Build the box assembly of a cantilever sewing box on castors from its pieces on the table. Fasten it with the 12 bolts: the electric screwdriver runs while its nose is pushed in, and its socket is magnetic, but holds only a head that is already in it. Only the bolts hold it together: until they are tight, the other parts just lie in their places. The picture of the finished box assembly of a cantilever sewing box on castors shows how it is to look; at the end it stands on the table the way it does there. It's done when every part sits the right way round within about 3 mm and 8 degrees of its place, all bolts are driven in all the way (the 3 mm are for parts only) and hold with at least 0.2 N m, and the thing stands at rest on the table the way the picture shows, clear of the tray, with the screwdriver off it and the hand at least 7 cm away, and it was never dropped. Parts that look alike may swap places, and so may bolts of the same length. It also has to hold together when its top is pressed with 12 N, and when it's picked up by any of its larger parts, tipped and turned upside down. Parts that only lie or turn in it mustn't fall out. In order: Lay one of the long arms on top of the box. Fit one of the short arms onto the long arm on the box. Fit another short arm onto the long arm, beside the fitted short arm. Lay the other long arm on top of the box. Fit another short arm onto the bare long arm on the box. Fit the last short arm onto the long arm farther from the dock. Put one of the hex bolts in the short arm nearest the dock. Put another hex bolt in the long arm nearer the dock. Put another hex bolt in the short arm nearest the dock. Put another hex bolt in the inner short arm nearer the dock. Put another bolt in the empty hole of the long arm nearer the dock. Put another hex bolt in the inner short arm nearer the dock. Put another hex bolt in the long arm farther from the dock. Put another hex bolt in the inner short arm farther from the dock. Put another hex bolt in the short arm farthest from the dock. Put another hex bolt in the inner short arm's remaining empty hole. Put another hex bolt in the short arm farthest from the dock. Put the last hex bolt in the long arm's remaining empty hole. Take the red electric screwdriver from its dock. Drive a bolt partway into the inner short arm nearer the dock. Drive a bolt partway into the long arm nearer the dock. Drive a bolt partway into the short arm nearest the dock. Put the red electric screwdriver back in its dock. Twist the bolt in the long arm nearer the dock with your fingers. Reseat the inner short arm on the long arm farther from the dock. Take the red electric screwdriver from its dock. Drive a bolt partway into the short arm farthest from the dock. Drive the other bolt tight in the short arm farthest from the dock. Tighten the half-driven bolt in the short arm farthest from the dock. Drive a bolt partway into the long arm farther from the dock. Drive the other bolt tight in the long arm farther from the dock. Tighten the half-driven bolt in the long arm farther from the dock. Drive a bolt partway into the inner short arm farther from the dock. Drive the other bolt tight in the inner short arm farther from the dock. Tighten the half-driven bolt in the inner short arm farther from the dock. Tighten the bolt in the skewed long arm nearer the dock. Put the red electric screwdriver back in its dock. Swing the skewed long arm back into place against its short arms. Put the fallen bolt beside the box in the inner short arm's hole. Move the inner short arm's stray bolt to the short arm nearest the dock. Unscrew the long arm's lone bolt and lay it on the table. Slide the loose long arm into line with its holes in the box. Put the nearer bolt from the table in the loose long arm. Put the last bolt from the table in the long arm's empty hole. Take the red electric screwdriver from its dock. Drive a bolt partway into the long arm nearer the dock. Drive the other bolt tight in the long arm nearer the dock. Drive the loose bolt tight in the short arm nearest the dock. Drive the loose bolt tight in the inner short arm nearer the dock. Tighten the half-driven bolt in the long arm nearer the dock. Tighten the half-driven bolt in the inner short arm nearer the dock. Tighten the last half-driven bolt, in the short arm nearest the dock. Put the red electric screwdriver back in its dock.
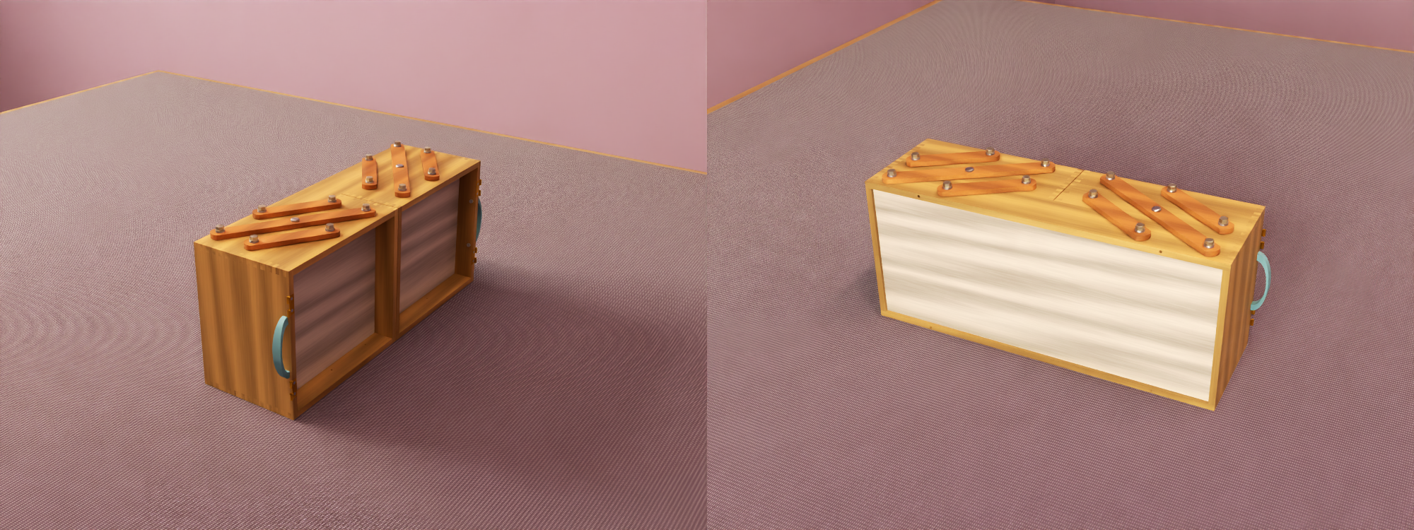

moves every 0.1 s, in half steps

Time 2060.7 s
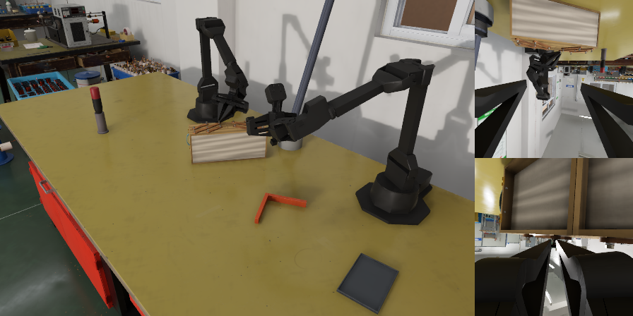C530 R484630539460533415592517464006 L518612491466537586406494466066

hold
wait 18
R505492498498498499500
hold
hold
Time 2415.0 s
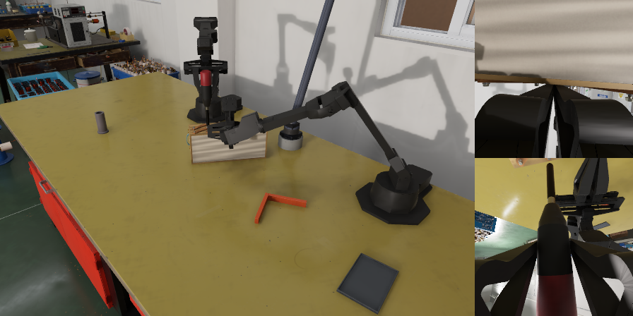C530 R475599519504566425599505510035 L496639533498540591400496499000

hold
hold
hold
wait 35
R498462504
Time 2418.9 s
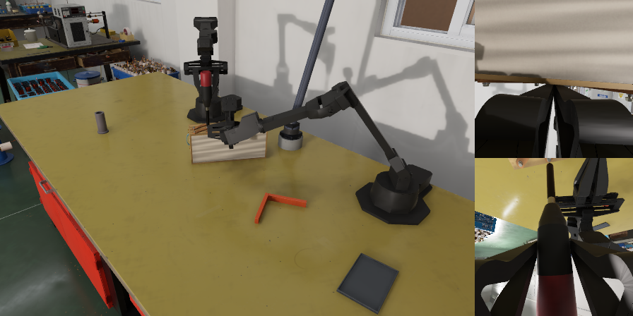C530 R475600519504566425599505510035 L496639533498540591400496499000

R493464506489500500500
R493466506
R491468505
R492468503
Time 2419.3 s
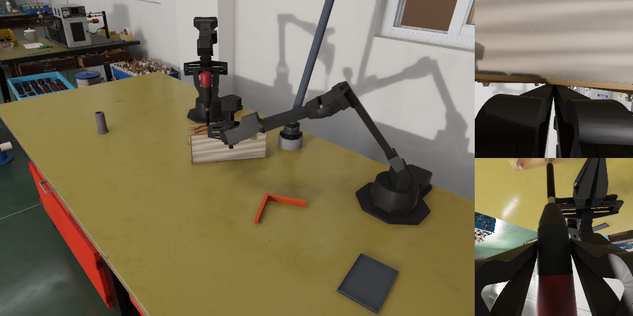C530 R475600520504567425599505511035 L496639533498540591400496499000

R492470503
R495470502
R495470502
R496470500
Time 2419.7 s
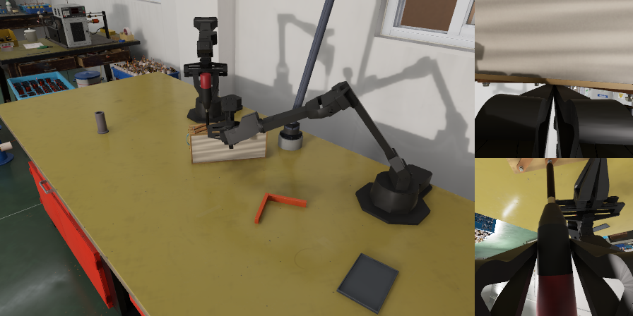C530 R475602520504566425599505510035 L496639533498540591400496499000

R496470500
R496470500
R496470500
R496470500
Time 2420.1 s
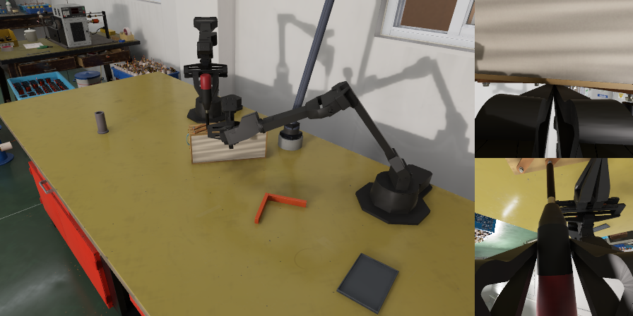C530 R475602520504566425599505511035 L496639533498540591400496499000

hold
R496468500
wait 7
R498468499
R502472495492500499500
R507476490494498499500
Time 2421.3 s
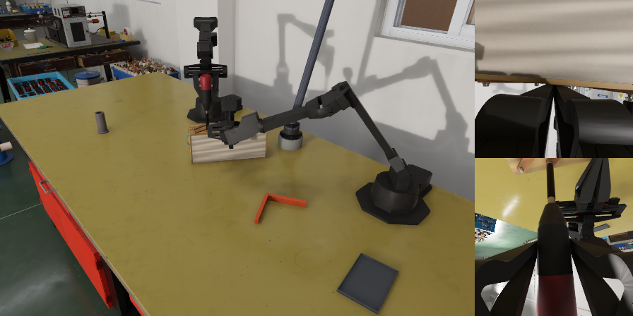C530 R475603520504566425599505510035 L496639533498540591400496499000

hold
R508476492
R508476497
R508476501
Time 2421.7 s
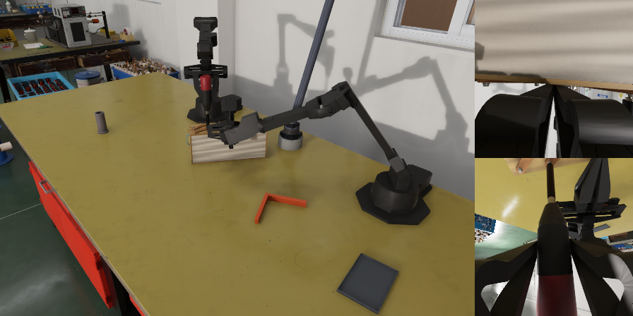C530 R475603520505566425599505511035 L496639533498540591400496499000

hold
R505478502
R499476502494500499500
R496474500492502499500
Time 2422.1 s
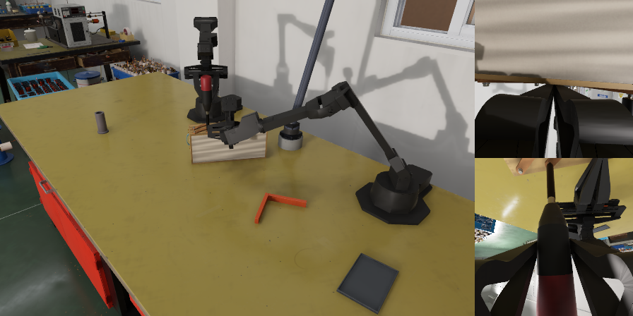C530 R475603520504566425599506511035 L496639533498540591400496499000

R493472497
R492470492
hold
R495470491
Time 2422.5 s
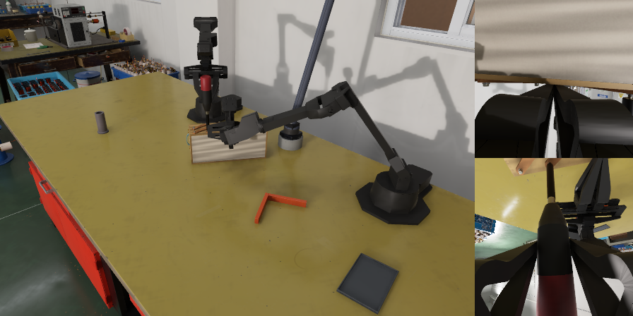C530 R475603520505566425599505511035 L496639533498540591400496499000

R500470491
R505472494492500499500
R505474498494498499500
R504474502
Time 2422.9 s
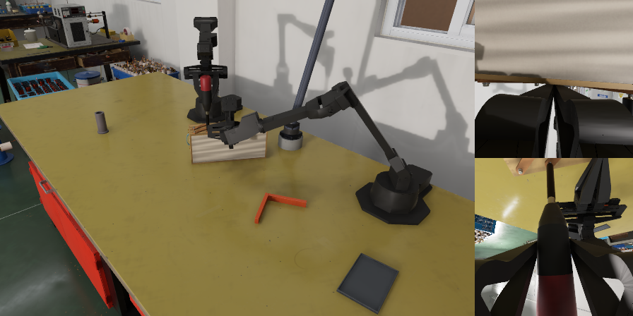C530 R475603520504566425599505511035 L496639533498540591400496499000

R498474504494500499500
R495474502
R495472498492502499500
R496470494
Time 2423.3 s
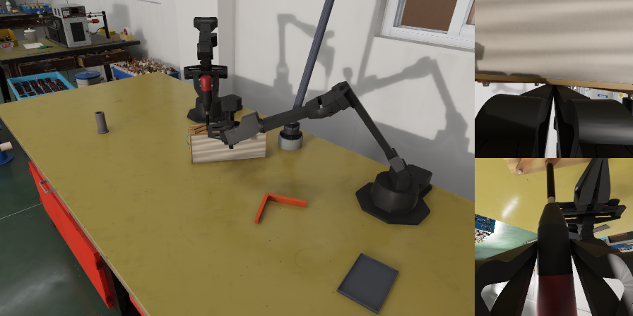C530 R475603520505566425599505511035 L496639533498540591400496499000

hold
hold
hold
hold
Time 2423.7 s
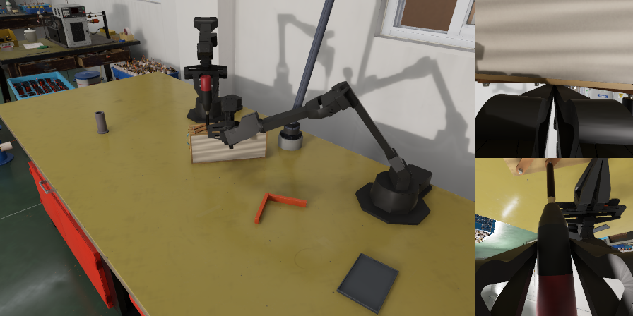C530 R475603520505566425599505511035 L496639533498540591400496499000

hold
hold
hold
hold
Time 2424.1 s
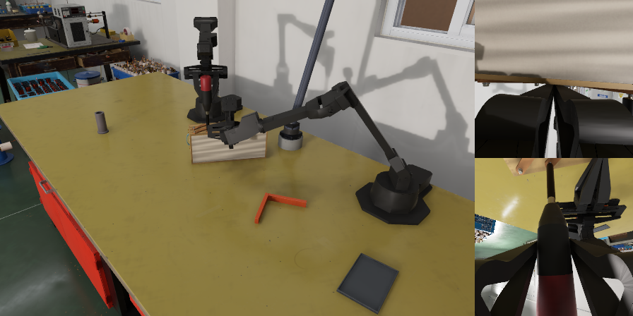C530 R475603520505566425599505511035 L496639533498540591400496499000

hold
hold
R498476495494500499500
R500484496496500498500
